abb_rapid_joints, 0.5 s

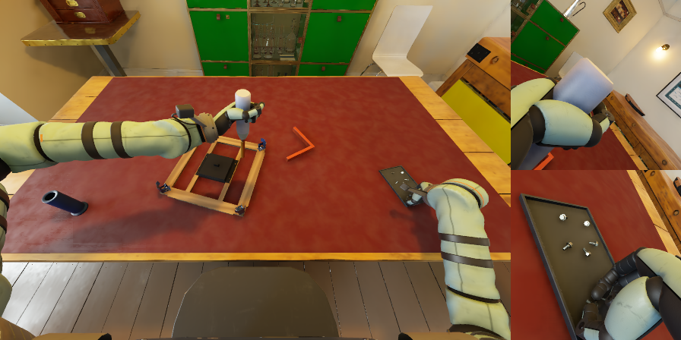R joints 1 34 23 112 44 -98 69, 403 -523 1, 0 0 -100, 68 -73 0, 1, tips 14 29 90, 15 50 92, 5 36 62. L joints 81 63 -78 120 114 16 50, 472 -24 289, -24 -97 -1, -97 24 0, 0, tips 30 -55 86, 16 -30 60, 5 -28 59. Torso joints 194. Base. Head 0 46. Camera 168 0 540, 55 0 -84, 0 -100 0
T_ROB_R: MoveAbsJ [1.1,34.0,22.7,111.5,44.0,-98.3,69.0], vmax, fine, tool0;
T_ROB_R: g_MoveTo 1.3;
T_ROB_R: Set_thumb [14.3,28.9,90.3];
T_ROB_R: Set_index [15.2,49.6,91.6];
T_ROB_R: Set_middle [5.1,36.0,61.9];
T_ROB_L: MoveAbsJ [80.6,62.9,-77.6,119.9,114.3,15.7,49.9], vmax, fine, tool0;
T_ROB_L: g_MoveTo 0.0;
T_ROB_L: Set_thumb [30.0,-54.9,85.6];
T_ROB_L: Set_index [16.5,-29.5,60.1];
T_ROB_L: Set_middle [5.0,-28.3,58.7];
Set_torso [193.5];
Set_base [0.0,0.0,0.0];
Set_head [-0.1,46.0];

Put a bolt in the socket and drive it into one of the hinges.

T_ROB_R: MoveAbsJ [0.9,33.9,22.6,111.6,43.9,-98.3,69.1], vmax, fine, tool0;
T_ROB_R: g_MoveTo 0.0;
T_ROB_R: Set_thumb [15.0,36.0,87.9];
T_ROB_R: Set_index [16.0,43.2,88.8];
T_ROB_R: Set_middle [5.1,36.4,57.2];
T_ROB_L: MoveAbsJ [81.0,63.1,-77.9,120.0,114.7,15.7,49.7], vmax, fine, tool0;
T_ROB_L: Set_thumb [28.8,-61.2,81.7];
T_ROB_L: Set_index [18.3,-36.1,42.9];
T_ROB_L: Set_middle [5.2,-40.4,48.8];
Set_base [0.0,-0.3,0.0];
Set_head [-0.3,45.9];
